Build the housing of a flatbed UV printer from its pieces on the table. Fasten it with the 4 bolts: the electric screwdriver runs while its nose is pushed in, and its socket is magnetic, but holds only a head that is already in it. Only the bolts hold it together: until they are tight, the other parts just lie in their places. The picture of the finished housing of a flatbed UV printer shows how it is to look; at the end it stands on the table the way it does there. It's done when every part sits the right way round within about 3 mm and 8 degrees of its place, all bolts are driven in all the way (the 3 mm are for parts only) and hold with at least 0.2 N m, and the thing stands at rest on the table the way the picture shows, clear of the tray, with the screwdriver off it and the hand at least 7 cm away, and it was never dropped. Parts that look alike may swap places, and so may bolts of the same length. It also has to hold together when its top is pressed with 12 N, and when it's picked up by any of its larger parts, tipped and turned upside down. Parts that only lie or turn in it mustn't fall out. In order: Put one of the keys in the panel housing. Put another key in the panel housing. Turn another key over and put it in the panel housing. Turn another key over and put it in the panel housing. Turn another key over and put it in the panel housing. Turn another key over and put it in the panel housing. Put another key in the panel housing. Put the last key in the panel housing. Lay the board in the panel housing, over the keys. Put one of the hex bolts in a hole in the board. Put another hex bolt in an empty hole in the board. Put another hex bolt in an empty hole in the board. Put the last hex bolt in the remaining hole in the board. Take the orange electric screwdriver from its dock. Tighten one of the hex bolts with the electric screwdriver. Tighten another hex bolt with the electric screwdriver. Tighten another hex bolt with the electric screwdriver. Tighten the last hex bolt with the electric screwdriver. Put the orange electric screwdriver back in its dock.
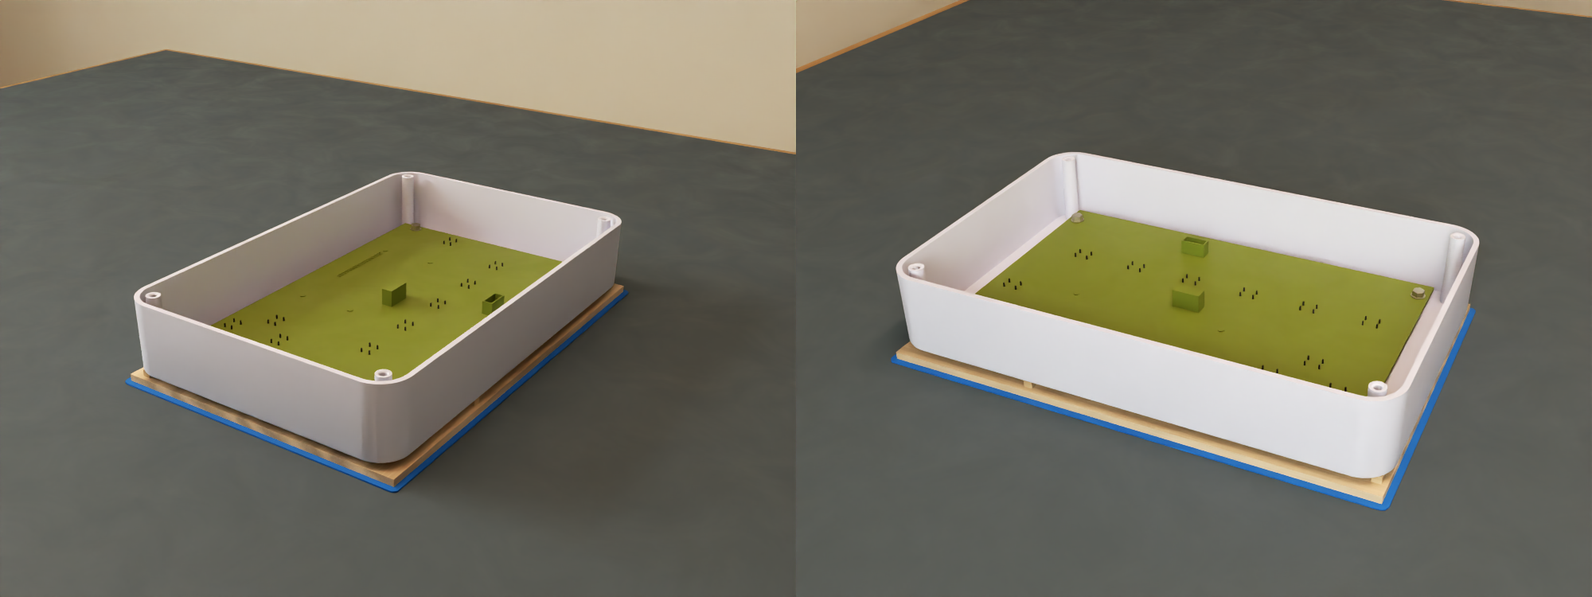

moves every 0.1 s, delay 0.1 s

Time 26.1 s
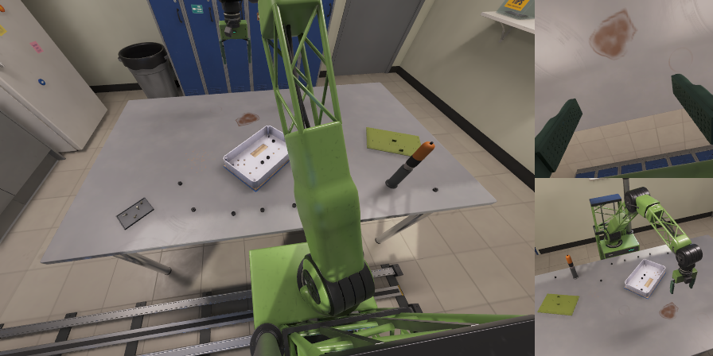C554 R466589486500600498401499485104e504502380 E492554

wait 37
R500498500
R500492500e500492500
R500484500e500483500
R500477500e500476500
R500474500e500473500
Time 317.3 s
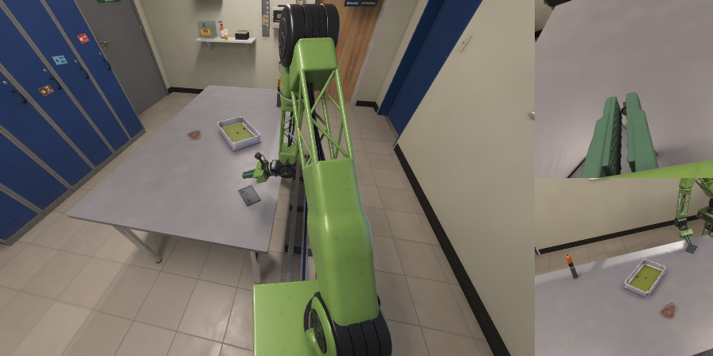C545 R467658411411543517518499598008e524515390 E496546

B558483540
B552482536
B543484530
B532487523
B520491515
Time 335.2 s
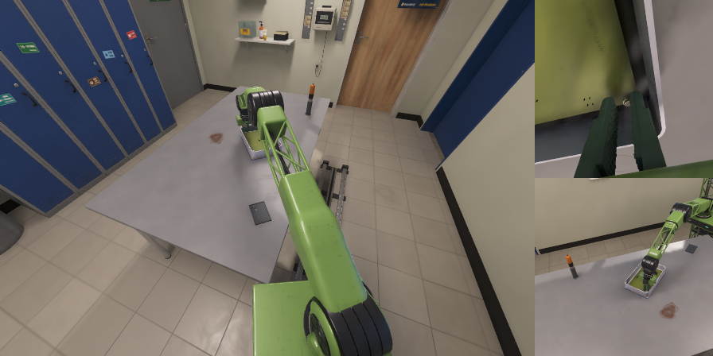C545 R462674535494598518406501465015e498574419 E496546

R500468500
R500478500
R500492500
hold
hold
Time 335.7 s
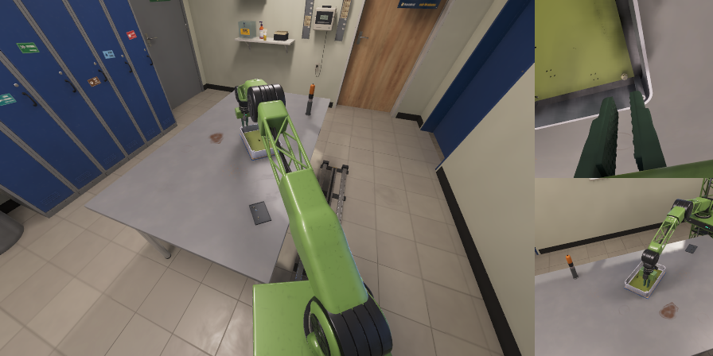C545 R462662535494598518406501465015e499568417 E496546

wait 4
B495502498
B485507495
B473513491
B461517487
B452521484
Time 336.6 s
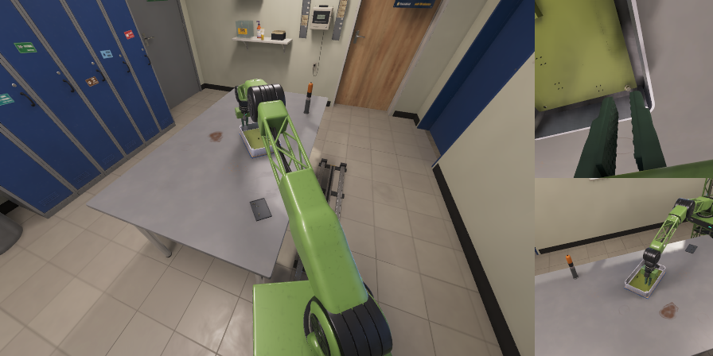C545 R462662535494598518406501465015e499568419 E496546

B445524482
B442524481
B441524480
B444522481
B450518484
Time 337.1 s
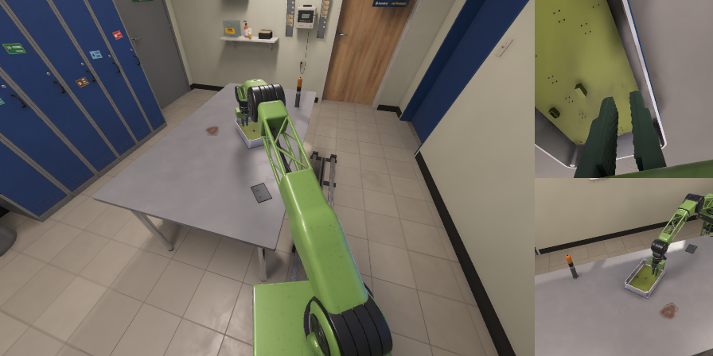C545 R462662535494598518406501465015e498568420 E496546

B458514486
B469511489
R500500500 B481507494
hold
hold
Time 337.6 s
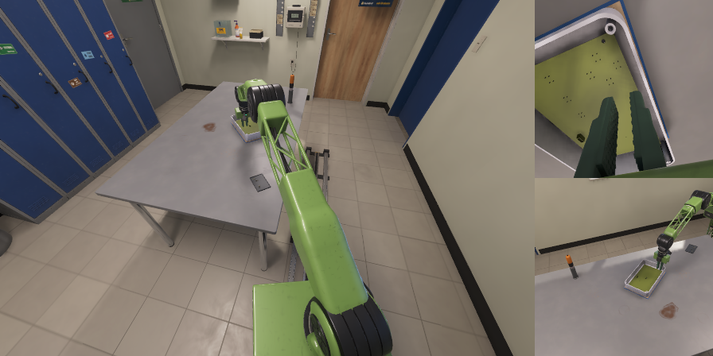C545 R462662535494598518406501465015e499568417 E496546

hold
hold
hold
hold
hold
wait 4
